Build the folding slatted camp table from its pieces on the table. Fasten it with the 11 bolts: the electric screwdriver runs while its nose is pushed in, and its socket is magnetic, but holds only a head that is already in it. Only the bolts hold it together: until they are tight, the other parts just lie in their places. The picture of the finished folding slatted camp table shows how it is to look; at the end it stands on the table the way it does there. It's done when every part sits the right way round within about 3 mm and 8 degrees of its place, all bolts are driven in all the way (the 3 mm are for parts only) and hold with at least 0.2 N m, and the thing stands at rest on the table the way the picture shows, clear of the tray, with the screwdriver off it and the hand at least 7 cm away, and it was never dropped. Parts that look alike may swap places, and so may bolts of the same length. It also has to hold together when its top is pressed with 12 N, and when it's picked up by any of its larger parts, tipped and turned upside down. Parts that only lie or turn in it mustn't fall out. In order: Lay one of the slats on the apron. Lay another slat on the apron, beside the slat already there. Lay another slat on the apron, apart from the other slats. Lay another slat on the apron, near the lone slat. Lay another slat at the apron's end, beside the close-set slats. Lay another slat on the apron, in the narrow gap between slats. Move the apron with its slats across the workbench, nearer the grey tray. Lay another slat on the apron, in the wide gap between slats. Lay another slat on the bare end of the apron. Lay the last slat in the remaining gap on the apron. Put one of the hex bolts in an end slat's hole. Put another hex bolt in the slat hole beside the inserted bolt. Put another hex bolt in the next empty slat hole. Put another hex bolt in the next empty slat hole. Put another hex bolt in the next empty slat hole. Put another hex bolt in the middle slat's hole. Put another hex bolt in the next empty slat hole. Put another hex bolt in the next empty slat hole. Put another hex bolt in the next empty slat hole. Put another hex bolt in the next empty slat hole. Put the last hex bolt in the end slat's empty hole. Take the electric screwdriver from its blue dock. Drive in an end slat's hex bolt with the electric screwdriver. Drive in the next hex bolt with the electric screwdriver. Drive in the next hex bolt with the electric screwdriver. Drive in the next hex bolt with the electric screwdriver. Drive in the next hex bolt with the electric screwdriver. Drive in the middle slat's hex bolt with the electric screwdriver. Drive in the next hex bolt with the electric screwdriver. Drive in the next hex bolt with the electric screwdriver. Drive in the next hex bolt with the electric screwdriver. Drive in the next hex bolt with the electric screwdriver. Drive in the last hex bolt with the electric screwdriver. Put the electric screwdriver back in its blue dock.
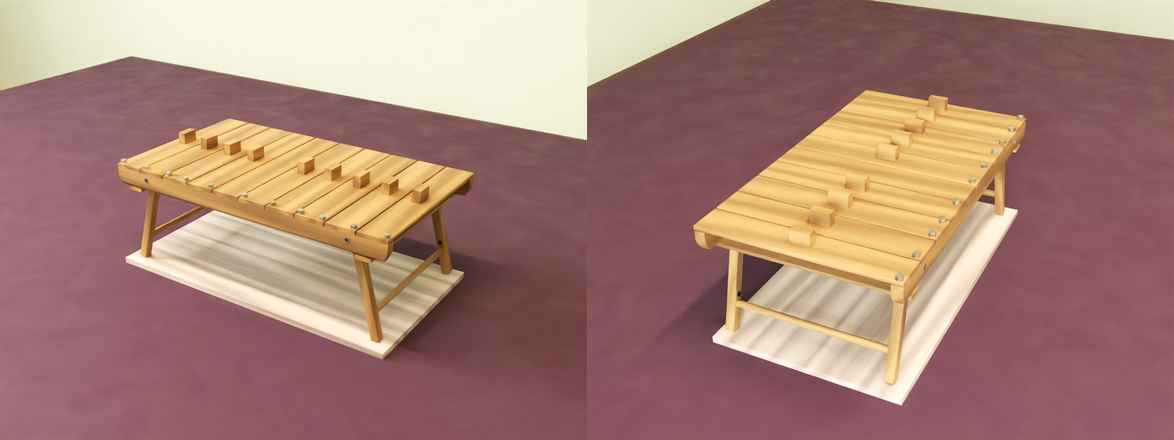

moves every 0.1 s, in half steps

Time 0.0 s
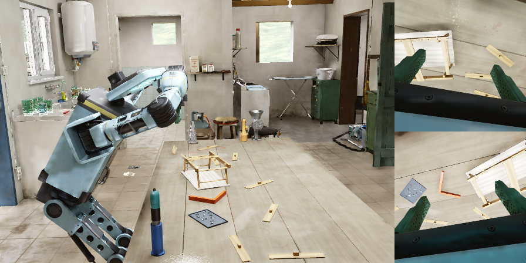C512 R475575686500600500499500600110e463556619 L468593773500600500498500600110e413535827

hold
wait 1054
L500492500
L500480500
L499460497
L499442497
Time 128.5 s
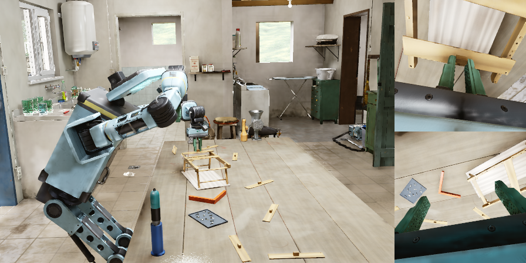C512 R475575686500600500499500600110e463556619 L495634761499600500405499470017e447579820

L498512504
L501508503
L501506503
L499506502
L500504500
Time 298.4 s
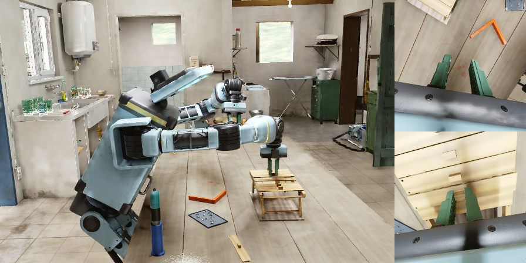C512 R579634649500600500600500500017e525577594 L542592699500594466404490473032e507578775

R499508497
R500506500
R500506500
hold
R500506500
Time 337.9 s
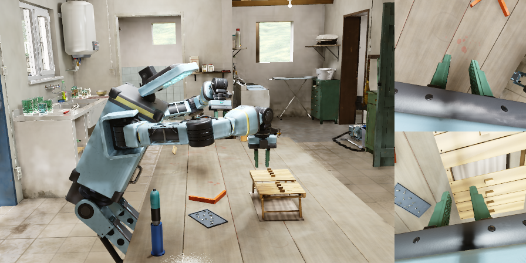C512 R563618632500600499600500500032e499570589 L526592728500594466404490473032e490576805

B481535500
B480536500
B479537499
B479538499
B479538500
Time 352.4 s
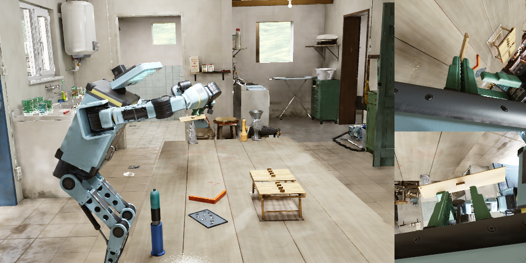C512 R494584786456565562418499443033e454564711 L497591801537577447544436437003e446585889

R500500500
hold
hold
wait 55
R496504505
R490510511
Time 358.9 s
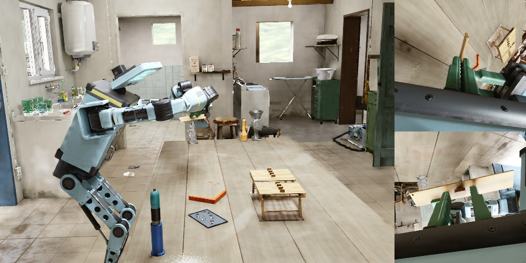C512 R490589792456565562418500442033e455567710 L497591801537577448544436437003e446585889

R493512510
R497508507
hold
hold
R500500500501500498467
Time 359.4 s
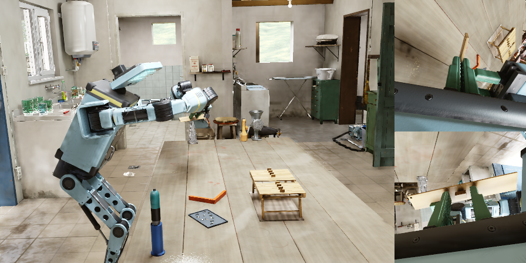C512 R489591793456565562419500442033e455567711 L497591801537577448544436437003e446585889

hold
hold
hold
hold
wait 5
L498500499500500500517
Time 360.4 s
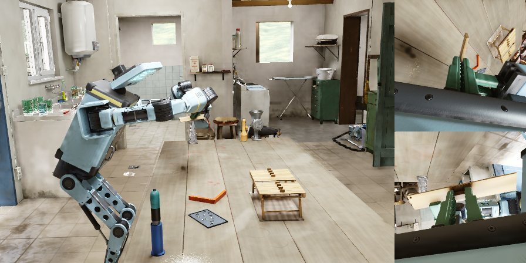C512 R489591793456565562419501442017e455567710 L498591801537577448544436437004e446585889

hold
hold
hold
L501498503
L496488509
L490476517
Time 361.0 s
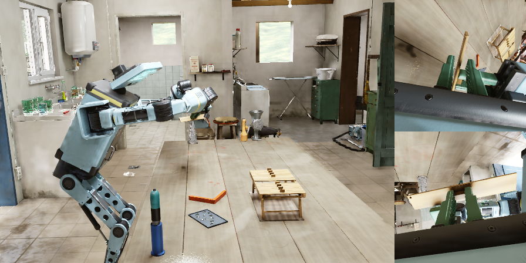C512 R489591793456565562419501442017e455567710 L497589802537577448544436437020e445585890

L480460528
L475454534
L478460527
L488474516
R500500500
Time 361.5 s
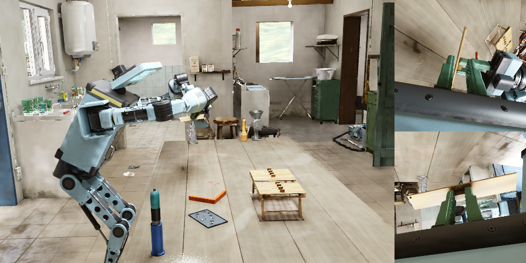C512 R489591793456565562419501442017e455567710 L492579809537577448544436437020e443580894

L499498502
L500500500
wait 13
B501499500
B505496500
B510490500
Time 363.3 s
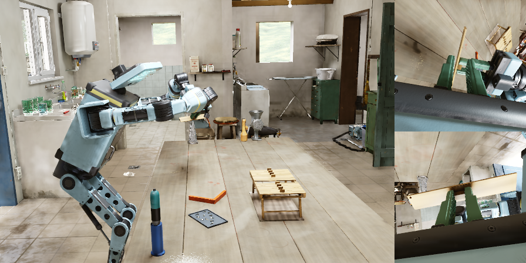C512 R490590793456565562419501442017e455567710 L492579809537577448544436437020e444580894

B516485500
B522480500
B526475499
B530471499
B533469500
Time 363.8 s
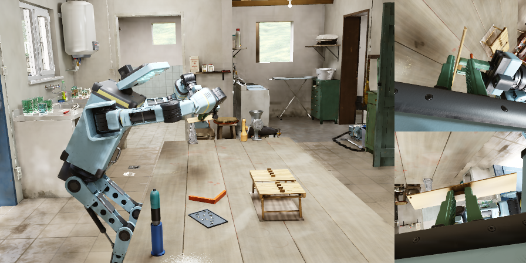C512 R502590780456565562418501442017e468567697 L505579796537577448544436437020e456580881

B535467500
B537465500
B538464499
B538465499
B536466500
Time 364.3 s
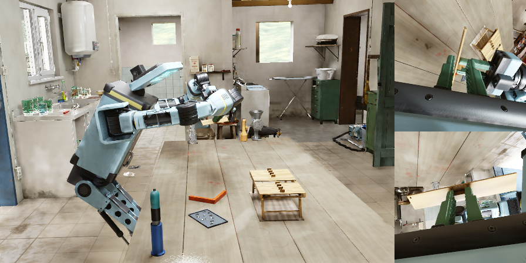C512 R523591760456565562418501442017e488567678 L525579776537577448544436437020e476580862

B534468500
B532470500
B528474499
B523478500
B518482500
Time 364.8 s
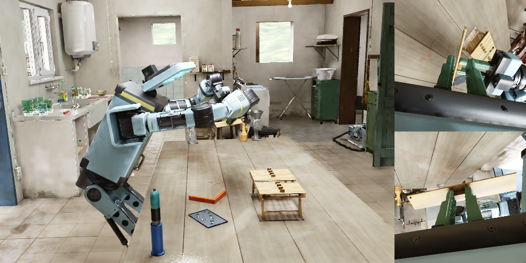C512 R540591744456565563418501442017e504567662 L542579760536577448544436437020e493580846

B514487500
B508493500
hold
hold
hold
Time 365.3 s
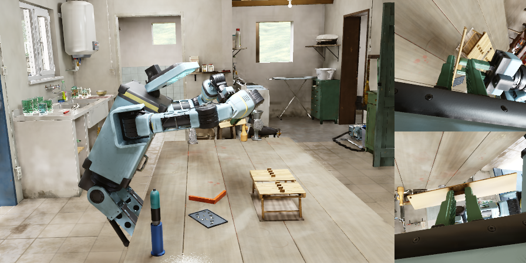C512 R543591741456565562418501442017e508567658 L546579757537577448544436437020e497580842

hold
hold
hold
hold
hold
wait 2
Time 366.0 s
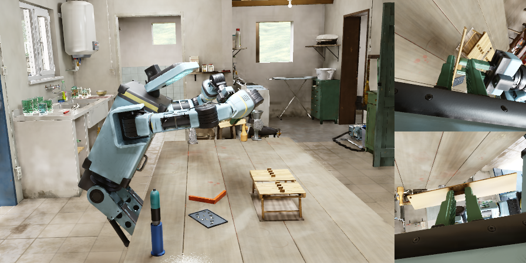C512 R543591741456565562418501442017e508567658 L546579757537577448544436437020e497580842

hold
hold
R502502492500496496500
R506506483503492490500
R512510466504484482500
R518518449505476471500
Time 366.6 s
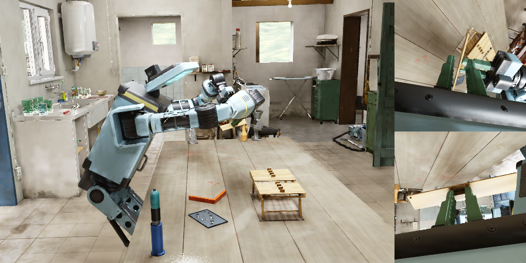C512 R545592735458568560425510435017e508568656 L546579757537577448544436437020e497580842

R522524431507468463500
R525528421507462459500
R527530417505458458500
R527530417505456458500
R527530417504454460500
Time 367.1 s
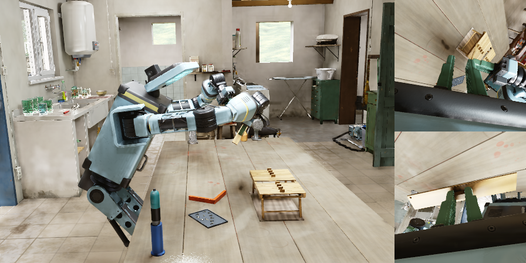C512 R551600713466580549464537414017e506569647 L546579757537577447544436437020e497580842

R527530417501452461500
R528530418500452462500
R528530418502450463500
R527528416500450467500
R528526414498448468500
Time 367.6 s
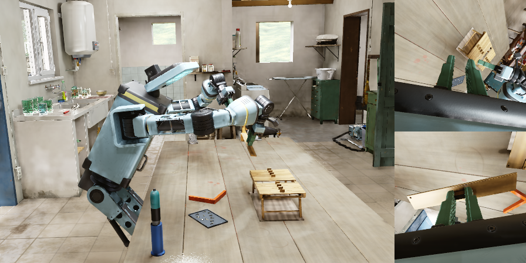C512 R559608690475590535520541411017e504571640 L546579757537577448544436437020e497580842

R527528411498446468500
R526528413497446470500
R527528411496446471500
R529528412492446474500
R530530415492444476500
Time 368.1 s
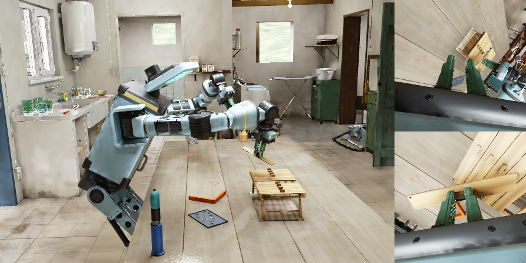C512 R566616665485597520571525434017e501572634 L546579757537577448544436437020e497580842

R527528417492444476500
R526528415491444478500
R528526414489442481500
R528526414486442482500
R527526420485444484500
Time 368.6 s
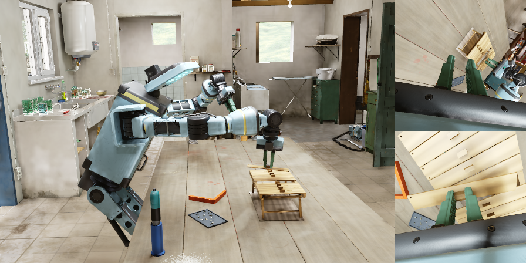C512 R573623641496600505598505480017e499574630 L546579757537577448544436437020e497580842

R522526435488454488500
R516526457493468492500
R509528476495484496500
R504526491
R501516498
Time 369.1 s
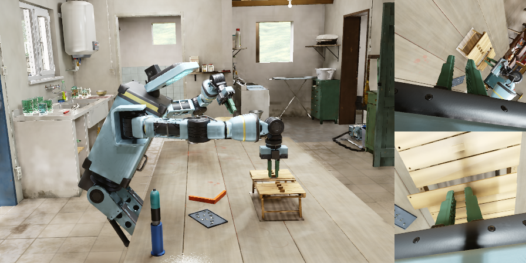C512 R576631633500600500600500500017e499577630 L546579757537577448544436437020e497580842

hold
R500502500500498500500
hold
R502500501500500500500
hold
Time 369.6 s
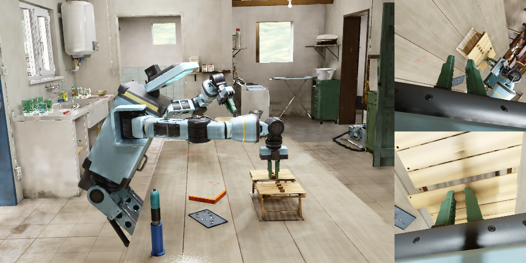C512 R577631633500600500600500501017e499577630 L546579757537577448544436437020e497580842

hold
hold
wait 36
R506506501
R513512504
R513514504502500501500
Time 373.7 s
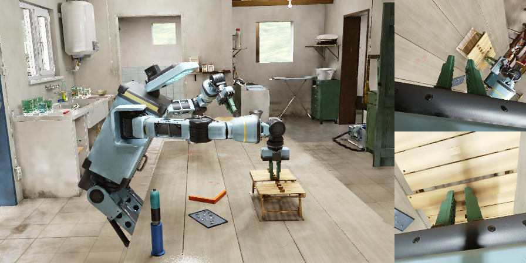C512 R578632633500600500600500501017e501578633 L546579757537577448544436437020e497580842

R510512503
R504508500
R502506501
R501506498
R500506500
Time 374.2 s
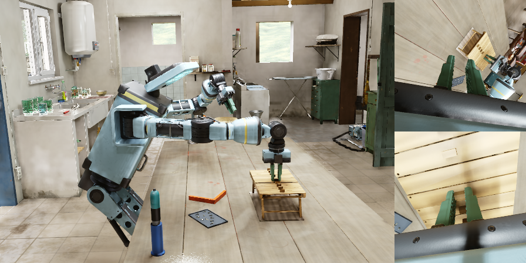C512 R579635633500600500600500501017e502579636 L546579757537577448544436437020e497580842

R500504500
R500504500
hold
hold
hold
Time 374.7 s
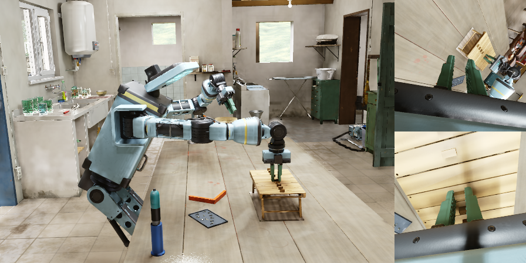C512 R579635633500600500600500501017e502579636 L546579757537577448544436437020e497580842

hold
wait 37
R502502501500500500515
R502500501
R500498500
R500498500
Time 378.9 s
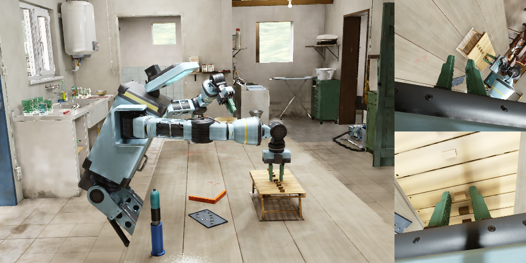C512 R579635633500600500600500501032e503579637 L546579757537577448544436437020e497580842

hold
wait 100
R500498500
R498490499
R497476501500502500500
R492458503502504501500
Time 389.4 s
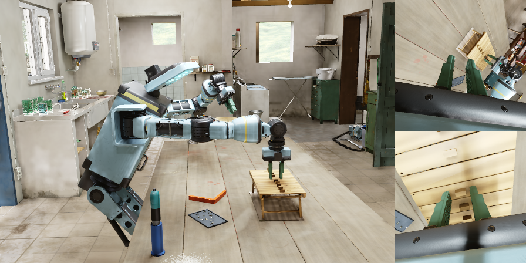C512 R579631634500600500600500500032e502578636 L546579757537577448544436437020e497580842

R484442506504508500500
R465438508506518501500
R446440512510526503500e455470423
R432446516513532502500 Le500500500
R422450520515536505500e440488422
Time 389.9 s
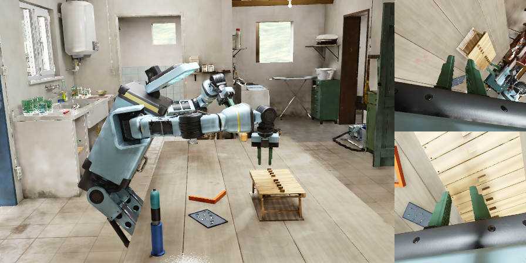C512 R566615637501600508597501478032e492570619 L546578757537577447544436437020e497581842

R420446524517538506500 Le496494503
R416458522516538508500e445500440
R423446523517538506500
R420456519515538510500
R422446520515536510500
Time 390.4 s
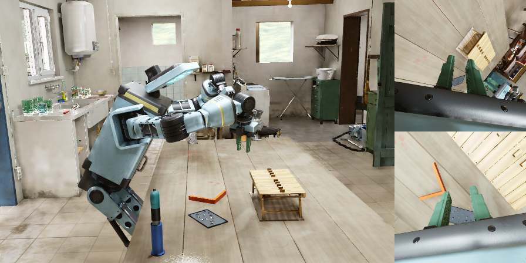C512 R544602643501597522583512445032e476569603 L546579757537577447544436437020e497580842

R423450521516536512500
R431456520514532511500
R439464515513526511500
R457474510509520509500
R473482505506512505500
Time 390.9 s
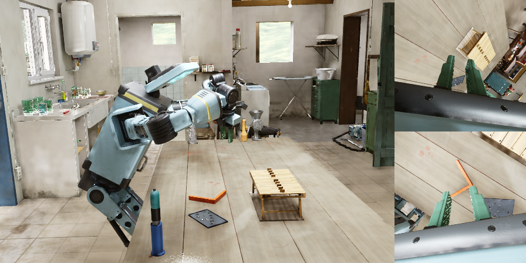C512 R528592647500595533565524428032e465568596 L545579757537577447544436437020e497580842

R488490503503506504500
hold
hold
hold
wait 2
B500498500
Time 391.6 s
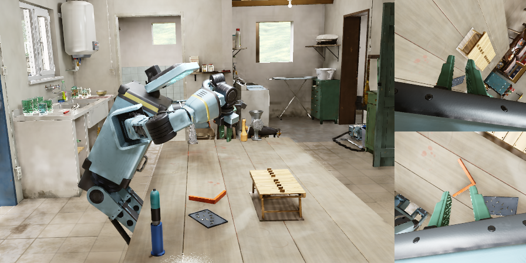C512 R527591647500594533564526428032e464568596 L546579757537577448544436437020e497580842

B500496500
B499493500
B499490500
B499488500
B499486500
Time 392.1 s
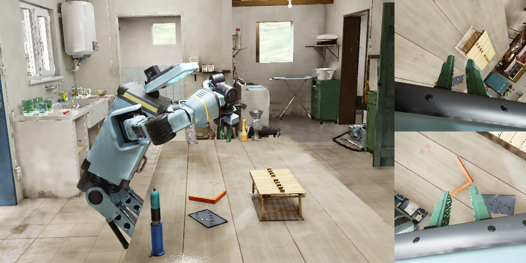C512 R526591643500594533564526428032e463568591 L545579752537577447544436437020e496580838

B499483501
B499481501
B499479500
B498477500
B498475500
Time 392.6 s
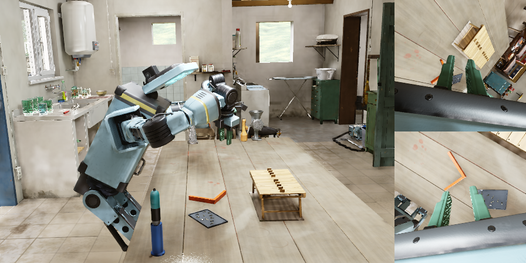C512 R526591633500594533564526428032e463568581 L544579742537577448544436437020e495580827

B498473501
B498471501
B498469500
B498468500
B498467501
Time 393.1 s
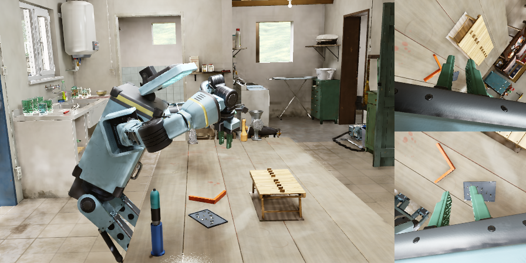C512 R525591618500594533564526428032e462568564 L543579727537577448544436437020e494580811

B497465501
B497464500
B497463500
B498462501
B498462501
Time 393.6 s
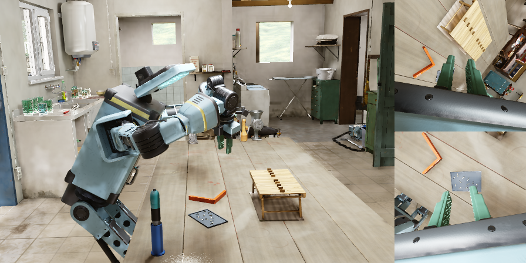C512 R523591597500594533564526428032e460568544 L541579706537577448544436437020e492580791

B497461501
B497461500
B497461500
B497461501
B497461501
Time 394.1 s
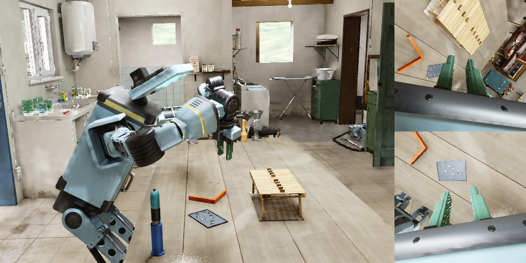C512 R522591577500594533565526428032e459568523 L539579686537577448544436437020e490580770

B498461501
B498461500
B497462500
B497463501
B497464501
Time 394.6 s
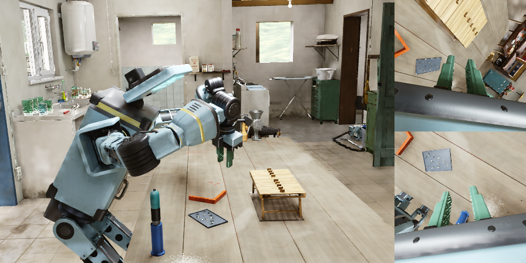C512 R520591554499594533565526428032e458568502 L538579663537577448544436437020e488580748

R500500500 B498465501
B498467500
B498468500
B498470500
B498471501
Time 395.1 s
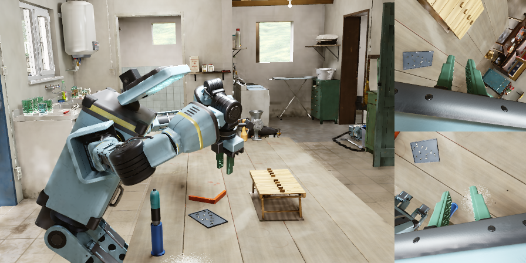C512 R519591536499594533565526428032e457568483 L536579645537577448545436437020e487580730

B498473501
B498475501
B498477500
B498478500
B499481500
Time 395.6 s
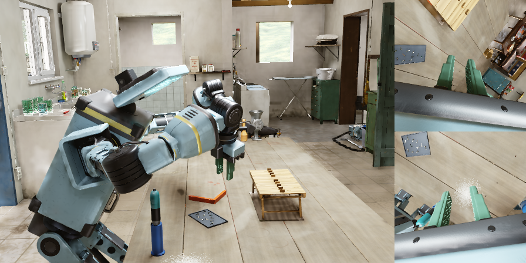C512 R518591522499594533565526429032e456568470 L535579632537577448545436438020e485580717

B499483500
B499486500
B499488500
B499491500
B500493501
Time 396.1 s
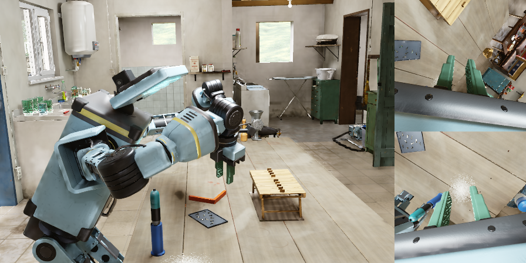C512 R518591515499594533565526429032e455568462 L535579624537577448545436437020e485580709

B500495501
hold
hold
hold
hold
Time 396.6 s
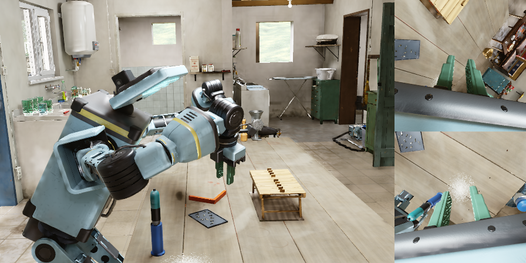C512 R518591514499594533565526429032e455568461 L535579624538577448545436438020e485580708

hold
hold
hold
hold
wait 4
L498504499501500503500
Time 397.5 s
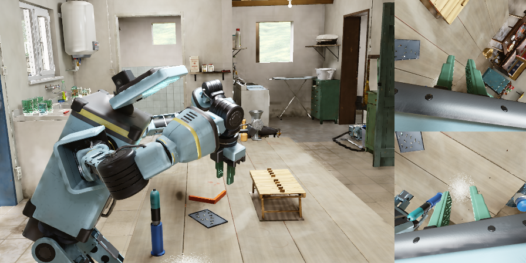C512 R518591514499594533565526429032e455568461 L535579623537577448545436438020e485580708

L492514498502502505500
L485534495504506511503
L472558493507508519500
L462576491510510525495
L454588489512514530500
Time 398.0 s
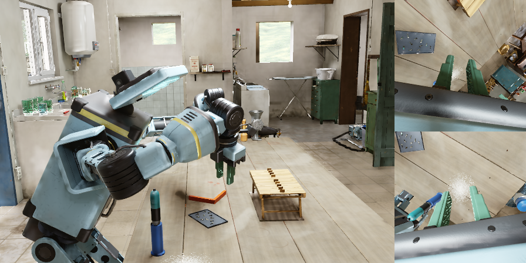C512 R518591514499594533565526429032e455568461 L527594622521585451550448430017e485585707

L449594486510516534493
L448596488510514534500
L448596488510516534500
L447594490509516536500
L449594491508514535497
